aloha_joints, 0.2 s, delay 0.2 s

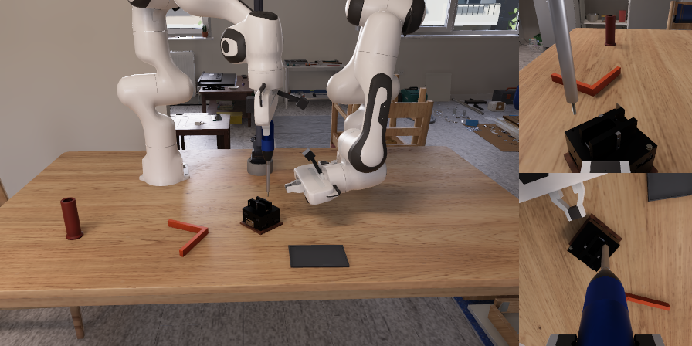R joints 15 -1 27 123 3 57 -40, 455 6 311, -2 4 -100, 98 -17 -2, 34. L joints -5 23 21 149 109 72 6, 414 74 115, 11 -98 -13, -99 -12 0, 0. Camera 1541 -50 631, -92 3 -38, 3 100 0
[-0.087, 0.410, 0.360, 2.601, 1.902, 1.256, 0.099, 0.00, 0.268, -0.015, 0.467, 2.145, 0.055, 0.997, -0.692, 0.43]

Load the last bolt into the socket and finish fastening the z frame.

[-0.033, 0.269, 0.443, 2.691, 2.257, 1.116, 0.087, 0.00, 0.241, 0.019, 0.438, 2.189, 0.051, 0.932, -0.747, 0.00]
